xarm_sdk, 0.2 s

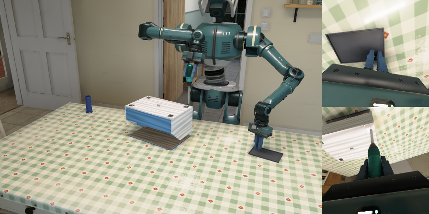R 439 -76 362, 43 -11 -90, 25 97 0, 34. L 459 306 26, 0 0 -100, -56 -83 0, 10. Base. Camera 1869 270 757, -88 -31 -36, -33 94 0
right.set_servo_cartesian([439.2, -76.0, 362.1, -179.9, 26.3, 165.5])
right.set_gripper_position(259)
left.set_servo_cartesian([458.8, 306.0, 25.6, -179.9, 0.1, -34.3])
left.set_gripper_position(77)
base.move(0.0, 0.0, 0.0)

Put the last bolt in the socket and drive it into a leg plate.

right.set_servo_cartesian([438.9, -75.9, 363.0, -180.0, 26.3, 165.5])
right.set_gripper_position(8)
left.set_servo_cartesian([458.8, 306.0, 23.6, -179.9, 0.0, -34.3])
base.move(0.0, -0.2, 0.0)
